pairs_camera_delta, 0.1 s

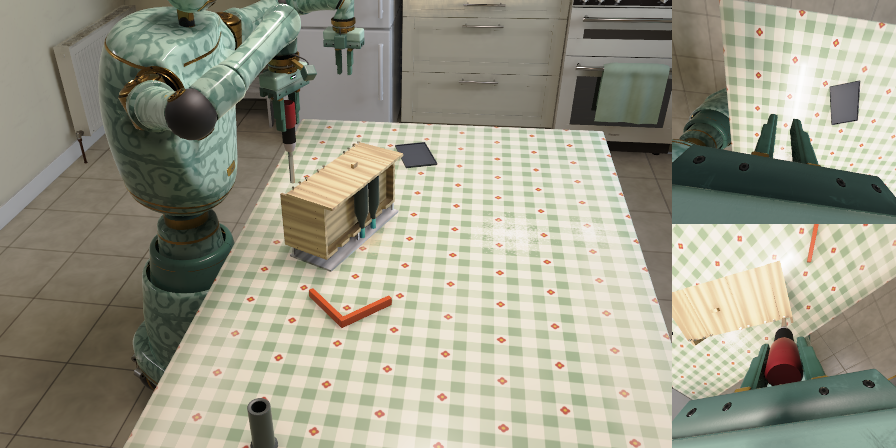R -105 -223 1502, 4 84 54, -58 46 -68, 36. L 26 -454 2033, 4 84 53, 96 13 -26, 20. Base. Camera 1723, -4 -84 -54

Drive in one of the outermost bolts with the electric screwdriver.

R: position x=+0 y=+6 z=+3 rotation rx=+0.0 ry=+0.1 rz=-0.1 grip=-10 | L: position x=+0 y=+0 z=+0
